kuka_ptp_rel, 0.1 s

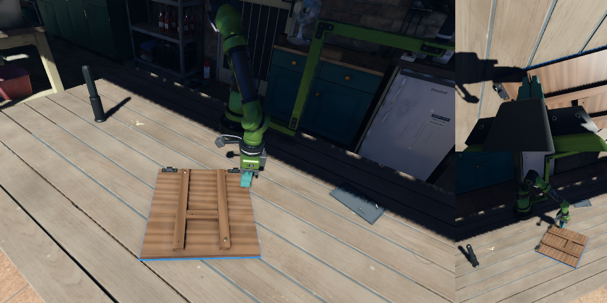R joints 5 30 47 121 -46 50 -73, 289 202 47, 0 0 -100, 84 54 0, 6. Camera 792 431 593, -67 -40 -62, -57 82 8

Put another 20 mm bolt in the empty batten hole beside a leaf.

PTP_REL {A1 1.03, A2 0.84, A3 -0.51, A4 0.04, A5 -0.71, A6 -0.77, A7 -2.20}
GRIP(0.3)
